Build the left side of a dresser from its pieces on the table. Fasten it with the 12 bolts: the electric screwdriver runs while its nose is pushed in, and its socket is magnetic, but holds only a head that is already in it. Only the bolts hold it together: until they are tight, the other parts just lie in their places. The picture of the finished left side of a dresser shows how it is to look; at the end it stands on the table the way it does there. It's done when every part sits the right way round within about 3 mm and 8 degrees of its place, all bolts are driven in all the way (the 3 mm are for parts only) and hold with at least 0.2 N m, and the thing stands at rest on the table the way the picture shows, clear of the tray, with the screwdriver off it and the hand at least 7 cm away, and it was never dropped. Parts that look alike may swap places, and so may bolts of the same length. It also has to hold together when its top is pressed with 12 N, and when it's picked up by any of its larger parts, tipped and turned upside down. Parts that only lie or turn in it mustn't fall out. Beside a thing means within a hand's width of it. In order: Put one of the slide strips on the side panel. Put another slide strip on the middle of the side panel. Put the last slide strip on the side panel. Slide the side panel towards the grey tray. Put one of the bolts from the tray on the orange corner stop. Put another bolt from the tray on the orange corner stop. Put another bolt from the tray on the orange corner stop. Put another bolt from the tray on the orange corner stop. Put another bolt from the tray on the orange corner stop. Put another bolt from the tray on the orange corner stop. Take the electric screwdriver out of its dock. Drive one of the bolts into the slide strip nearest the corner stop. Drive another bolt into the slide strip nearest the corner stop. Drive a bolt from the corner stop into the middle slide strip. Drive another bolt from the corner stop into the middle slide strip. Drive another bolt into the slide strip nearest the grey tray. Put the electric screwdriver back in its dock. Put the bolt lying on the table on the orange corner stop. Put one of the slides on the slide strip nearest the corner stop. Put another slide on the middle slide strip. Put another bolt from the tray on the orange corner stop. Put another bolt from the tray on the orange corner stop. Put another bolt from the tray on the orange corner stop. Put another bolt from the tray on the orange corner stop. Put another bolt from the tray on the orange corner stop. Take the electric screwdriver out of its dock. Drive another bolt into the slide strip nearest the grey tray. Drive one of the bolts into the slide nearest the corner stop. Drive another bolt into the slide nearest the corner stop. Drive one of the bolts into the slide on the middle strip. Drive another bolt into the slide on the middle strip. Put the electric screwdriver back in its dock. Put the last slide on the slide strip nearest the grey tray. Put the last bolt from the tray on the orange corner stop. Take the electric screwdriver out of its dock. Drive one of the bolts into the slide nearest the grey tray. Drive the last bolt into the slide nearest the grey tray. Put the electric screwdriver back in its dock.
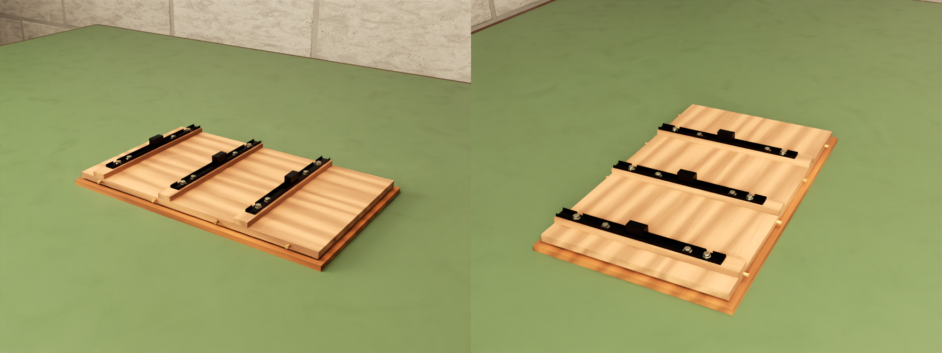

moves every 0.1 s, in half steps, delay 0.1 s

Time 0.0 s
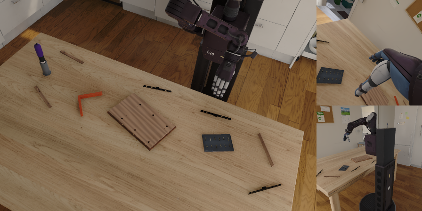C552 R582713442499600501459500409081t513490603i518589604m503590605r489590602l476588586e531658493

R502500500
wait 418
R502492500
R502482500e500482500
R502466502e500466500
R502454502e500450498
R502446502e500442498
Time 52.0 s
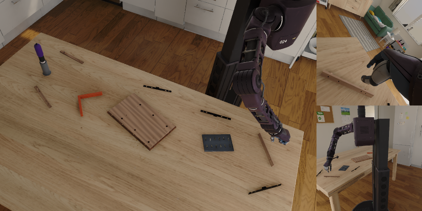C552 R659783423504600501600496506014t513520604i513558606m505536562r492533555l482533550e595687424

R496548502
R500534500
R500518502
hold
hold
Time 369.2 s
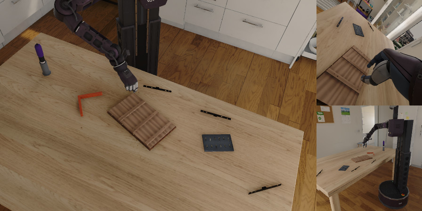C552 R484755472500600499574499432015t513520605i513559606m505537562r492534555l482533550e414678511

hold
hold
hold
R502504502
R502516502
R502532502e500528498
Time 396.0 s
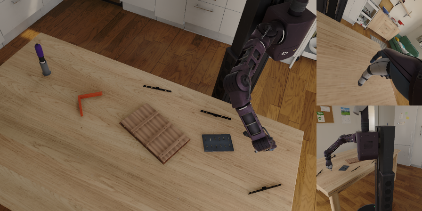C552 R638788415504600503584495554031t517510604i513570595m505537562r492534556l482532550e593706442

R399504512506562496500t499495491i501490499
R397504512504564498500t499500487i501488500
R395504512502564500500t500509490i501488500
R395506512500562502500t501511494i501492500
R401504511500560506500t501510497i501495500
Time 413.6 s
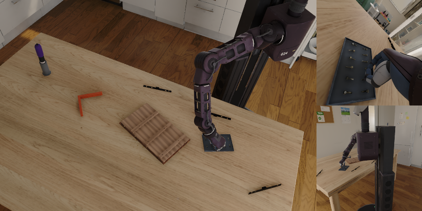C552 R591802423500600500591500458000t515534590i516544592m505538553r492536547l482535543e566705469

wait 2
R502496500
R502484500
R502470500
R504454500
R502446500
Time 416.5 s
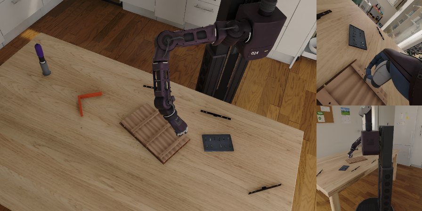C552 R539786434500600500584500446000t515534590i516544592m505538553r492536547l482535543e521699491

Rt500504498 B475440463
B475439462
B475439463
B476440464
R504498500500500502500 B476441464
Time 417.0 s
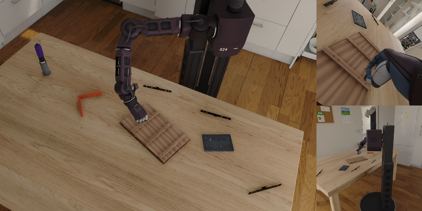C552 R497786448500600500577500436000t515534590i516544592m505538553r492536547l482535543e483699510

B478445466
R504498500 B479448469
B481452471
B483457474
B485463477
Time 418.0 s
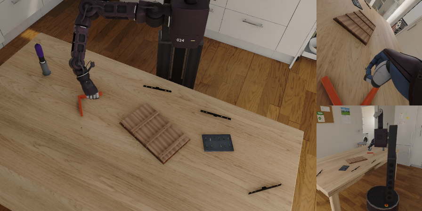C552 R434786482499600500564500423000t515534590i516544592m505538553r492536547l482535543e433698544

hold
hold
hold
hold
hold
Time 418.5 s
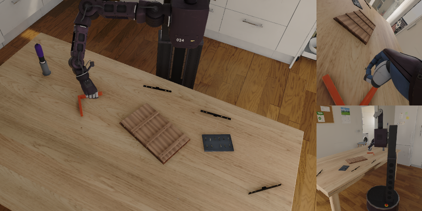C552 R434786482499600500564501423000t515534590i516544592m505538553r492536547l482535543e432698545

hold
hold
hold
hold
Rt499504498
hold
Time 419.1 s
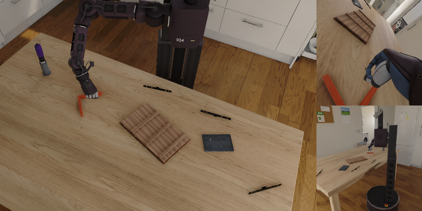C552 R434786482499600500564501423000t515534590i516544592m505538553r492536547l482535543e432699545

hold
hold
hold
hold
R500500498
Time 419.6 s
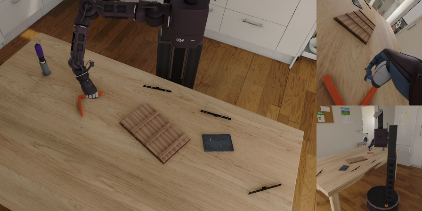C552 R434786482499600500564501423000t514534590i516544592m505538553r492536547l482535543e432699545

R489504485500510500500
R476508468500520500500
R462514451500532500500
R451516438500540502500t501504498
R449518436500542502500
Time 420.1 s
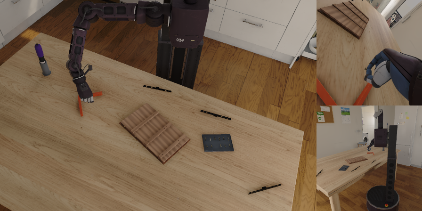C552 R428788475500600500551500414000t514534590i516544592m505538553r492536547l482535543e431700541

R452518440500540502500
R467524455498530502500
R482530473498518502500
R495532490500508502500
R500526498
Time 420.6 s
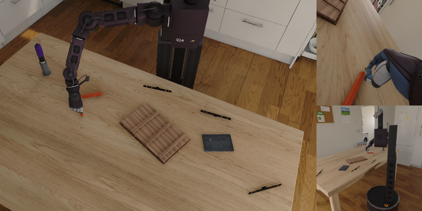C552 R420794464499600500529500404000t514534590i516544592m505538553r492536547l482535543e432706530

R502514500
R502504500i501494496
hold
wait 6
Rt501503499
hold
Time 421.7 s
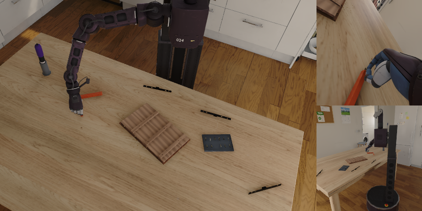C552 R419797464499600500528501404000t514534590i516544592m505538553r492536547l482535543e433708528

hold
R502502502
R502508502t500504498
R502510502
R502510502
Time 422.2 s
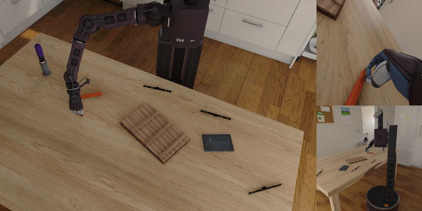C552 R419798464499600500528501404000t514534590i516544592m505538553r492536547l482535543e433708528

R502506502
R502504500
hold
R502500500
hold
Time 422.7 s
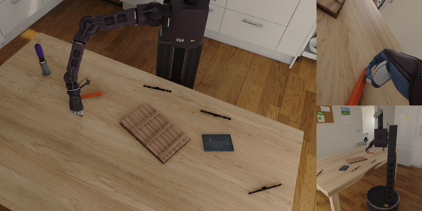C552 R419800465499600500528501404000t514534590i516544592m505538553r492536547l482535543e433709527

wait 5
R502500500
hold
hold
R502502500
hold
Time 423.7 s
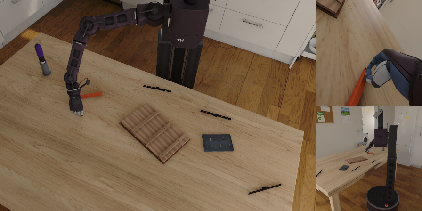C552 R419800465499600500528501404000t514534590i516544592m505538553r492536547l482535543e433710527

Rt501503499i501495497
R500500500m500500501l500499501
R498500498r500499501
R496500498
Rm500500501
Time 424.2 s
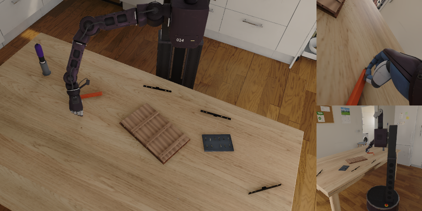C552 R419800465499600500528501404000t514534590i516544591m506537554r492536548l481535544e433710527

hold
Rt500503499
Ri501495496
Rm500500499r500501499l501500499
Rt500504499
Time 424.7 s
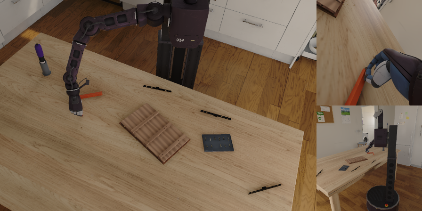C552 R418800465499600500528501404000t515533590i516544591m506537554r492535548l481534544e433710526

Rl500501499
hold
Rt500502499i501497498
Rt500499500i500499500l500499500
Rt500498500i500502500
Rt500496500i499504500
hold
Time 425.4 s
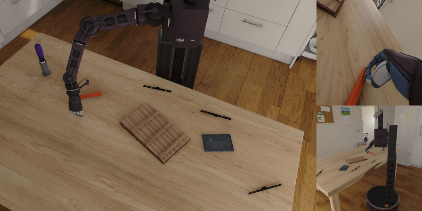C552 R418800464499600500528501404000t514533590i516544591m506537553r492536547l481535543e433710526

hold
Ri500502500
hold
Ri500502501
Ri500501500
R502494500
R500488500t500501500
R496478500m500499503r500499502l501499502
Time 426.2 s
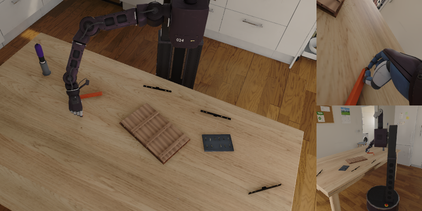C552 R418800464499600500528501404001t514529590i516549591m506537553r492536547l481534543e433710526

R490472497t500500501i499501501m500500505l501499504
R486472497t500499500m500499506r500498506
R486476495m500500505r500500504
R490484497m500500502
R496490498m500500502r500500502l500500501
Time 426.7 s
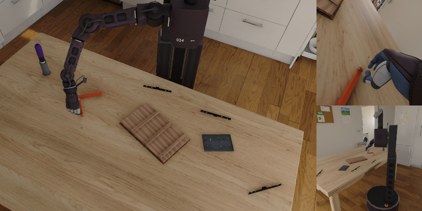C552 R416795464499600500528501404001t514529590i515550592m506536559r492534552l482533547e433708528

Rm500500502l500500501
Rl500500501
Rr500500501l500500501
Rr500499501l500500501
Rl500500501
Rl500500502
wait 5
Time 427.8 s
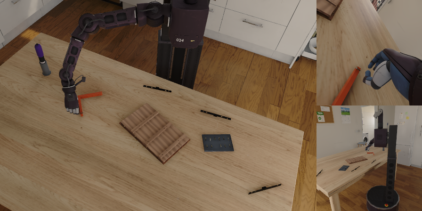C552 R415794464499600500528501404002t514529590i515550592m506536562r492534555l482533550e433707528

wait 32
R504496500
R504488498
R502480498
R502472500
R502470502
R502472502
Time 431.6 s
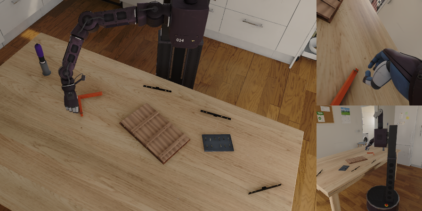C552 R415790463499600500528501404002t514529590i515550592m506536562r492534555l482533550e432706529

R502478500
hold
hold
hold
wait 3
B500501500
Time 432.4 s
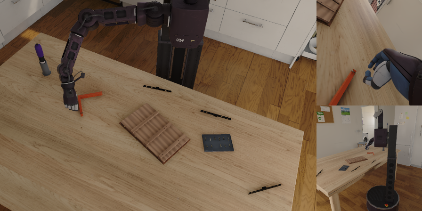C552 R415787463499600500528501404002t514529590i515550592m506536562r492534555l482533550e432704532

B501507500
B502516500
B503525501
B503534501
R506496500500500500500 B504543501
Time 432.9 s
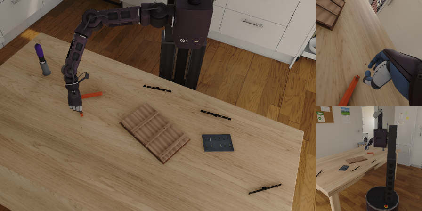C552 R422787462499600500528501404002t514529590i515550592m506536562r492534555l482533550e438704531

B505550501
B506556501
B506563501
B507567501
B507570502
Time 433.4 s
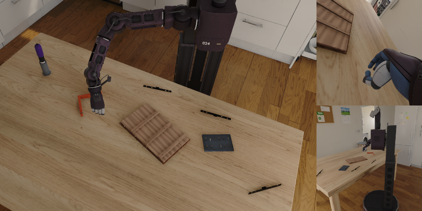C552 R451787459499600500529501404002t514529590i515550592m506536562r492534555l482533550e465704528

B507572502
B507573502
B508572501
B508570501
B507567501
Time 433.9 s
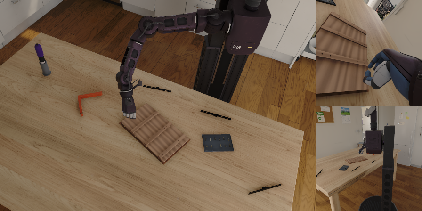C552 R489787454499600500529500404002t514529590i515550592m506536562r492534555l482533550e502704523

B506562502
B505556501
B505551501
B505542501
B504534501
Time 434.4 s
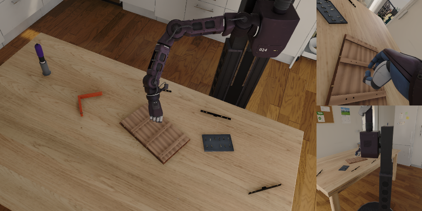C552 R520787450499600500530501404002t514529590i515550592m506536562r492534555l482533550e533704519

B503526500
B501516500
B500507500
hold
hold
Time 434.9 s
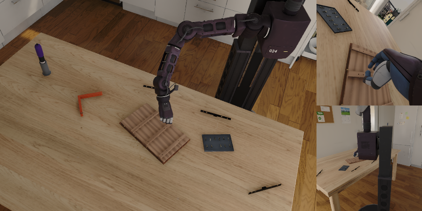C552 R529787449499600500530501404002t514529590i515550592m506536562r492534555l482533550e545704517

hold
hold
hold
hold
hold
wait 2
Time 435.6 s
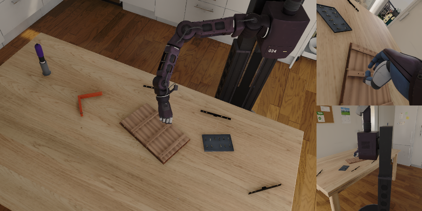C552 R529787449499600500530501404002t514529590i515550592m506536562r492534555l482533550e545704518

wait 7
R514500495500496498500
R535500489500490496500
R561502483502480494500
R584504478502472494500
R600504473502464494500
R608504472502462494500
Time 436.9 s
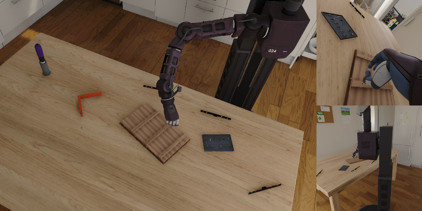C552 R537787447502600501538500407002t514529590i515550592m506536562r492534555l482533550e545705516

R611502470502460494500
R611502470502460496500
R611504468500460498500
R611506468498460500500
R608506472496460502500
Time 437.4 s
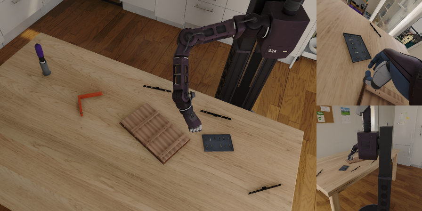C552 R562788440505600504565500424002t514529590i515550592m506536562r492534555l482533550e548708507

R606504472496460504500
R602504474494462506500e524506442
R594506477494466506500
R571518483494474504500
R545534491498484502500
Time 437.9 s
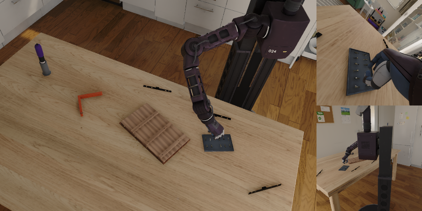C552 R589790432500600501588500452002t514529590i515550592m506536562r492534555l482533550e553710493

R518542497498494502500
R506540498
R500528502
R502512500500500500500
hold
